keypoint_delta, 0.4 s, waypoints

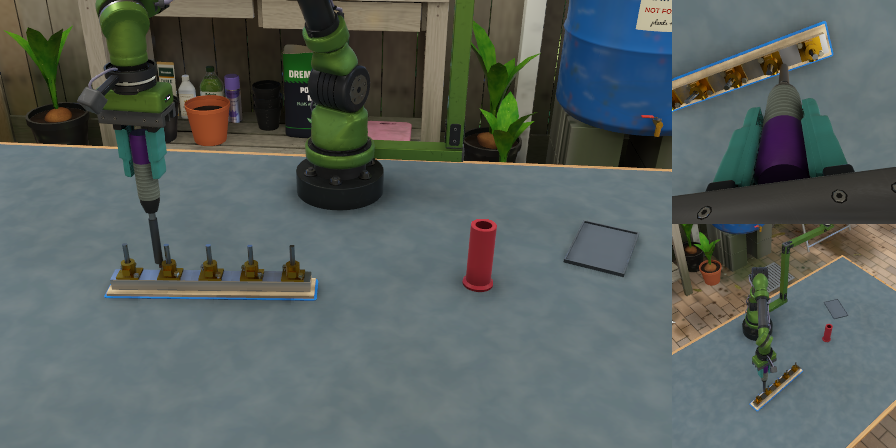R -280 461 976, 0 100 0, -98 0 19, 31. Camera 668, 0 50 87, 100 1 0

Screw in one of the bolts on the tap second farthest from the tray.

R502501500470500506532500495
